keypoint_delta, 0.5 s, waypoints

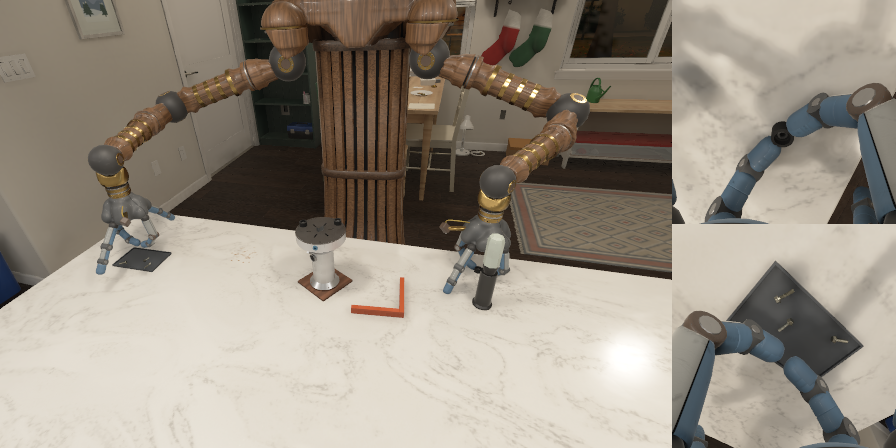R -634 615 901, 0 100 0, -95 0 30, 8, tips 0 -14 163, 145 0 158, 0 14 162, -146 0 157. L 376 675 792, -1 100 -1, -60 0 80, 16, tips 0 17 162, 137 0 165, -1 -19 162, -131 0 169. Base. Camera 1434, -2 53 85, 100 5 0

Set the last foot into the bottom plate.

R500500500505500498496500501t500500499i500500500m500500500r500500500 L499454497510500490492500514t500499500i494500504m501502500r500500500 B500500500
